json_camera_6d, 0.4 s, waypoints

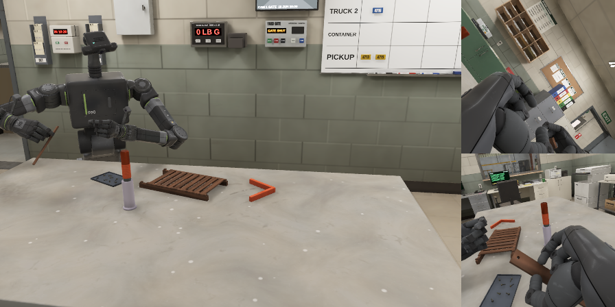R -688 -65 1539, 69 47 55, 64 -5 -77, 8, tips 18 31 106, 18 63 107, 6 45 63, -10 43 56, -22 42 51. L -572 -129 1596, -86 -14 -49, -49 -4 87, 18, tips 17 -23 106, 17 -70 108, 7 -44 74, -10 -40 66, -21 -39 59. Base. Camera 618, -1 -95 -31
{"right": {"position": [-0.688, -0.065, 1.539], "rotation": [0.338, -0.879, 0.337, 0.641, -0.047, -0.766], "gripper": 0.008, "thumb": [0.018, 0.031, 0.106], "index": [0.018, 0.063, 0.107], "middle": [0.006, 0.045, 0.063], "ring": [-0.010, 0.043, 0.056], "little": [-0.022, 0.042, 0.051]}, "left": {"position": [-0.572, -0.129, 1.596], "rotation": [0.141, -0.989, 0.036, -0.488, -0.038, 0.872], "gripper": 0.018, "thumb": [0.017, -0.023, 0.106], "index": [0.017, -0.070, 0.108], "middle": [0.007, -0.044, 0.074], "ring": [-0.010, -0.040, 0.066], "little": [-0.021, -0.039, 0.059]}, "base": [0.000, 0.000, 0.000]}

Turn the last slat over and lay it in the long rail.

{"right": {"position": [-0.626, -0.130, 1.566], "rotation": [0.213, -0.969, 0.128, 0.500, -0.005, -0.866], "gripper": 0.000, "thumb": [0.018, 0.037, 0.103], "index": [0.019, 0.057, 0.105], "middle": [0.006, 0.044, 0.063], "ring": [-0.011, 0.043, 0.055], "little": [-0.021, 0.041, 0.052]}, "left": {"position": [-0.584, -0.131, 1.589], "rotation": [0.140, -0.989, 0.036, -0.488, -0.038, 0.872], "gripper": 0.019, "thumb": [0.017, -0.023, 0.106], "index": [0.017, -0.070, 0.108], "middle": [0.007, -0.044, 0.074], "ring": [-0.010, -0.040, 0.065], "little": [-0.021, -0.039, 0.058]}, "base": [0.000, 0.000, 0.000]}
